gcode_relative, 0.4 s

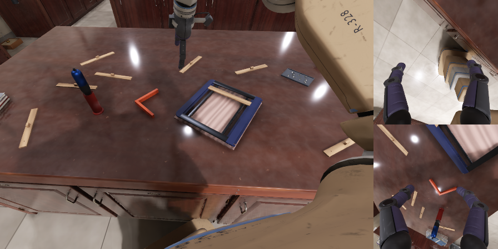R 610 -277 255, 33 -2 -95, -89 32 -31, 90, tips 0 -54 146, 0 53 147. L 413 372 259, 0 0 -100, 18 -98 0, 126, tips 0 75 146, 0 -74 147. Base. Head -28 50. Camera 96 -35 545, 56 -30 -77, -47 -88 0

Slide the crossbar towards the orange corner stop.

T1 G91 G1 X18.9 Y-64.1 Z-50.4 A-9.6 B-0.9 C9.9 S90.5
T2 G91 G1 X-0.1 Y-0.4 Z0.3
